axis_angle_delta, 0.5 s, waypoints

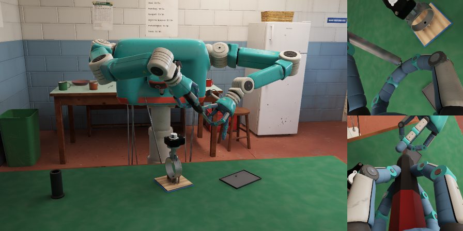R 454 94 341, -47 55 -69, 84 52 -16, 21, tips 0 -17 123, 18 0 122, 0 18 123, -16 0 123. L 380 181 228, 36 -65 -67, -90 -42 -7, 0, tips 0 4 111, 87 0 116, 0 -5 111, -87 0 116. Base. Camera 1522 -62 587, -96 8 -27, 8 100 1

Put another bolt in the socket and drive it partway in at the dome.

right position: 0.0 0.0 0.0; rotation: 0.44 -0.67 -0.59 0.1; gripper: 0.6; thumb: 0.0 1.9 -1.1; index: -3.0 0.6 -1.9; middle: 0.1 -3.1 -2.1; ring: 2.9 0.6 -1.9
left position: 0.1 0.0 0.1; rotation: 0.45 0.83 0.34 4.4; gripper: 0.1; thumb: 0.0 -0.5 -0.4; index: -0.1 0.0 0.0; middle: 0.0 0.4 -0.3; ring: 0.0 0.0 0.0
base: 0.0 0.0 0.0
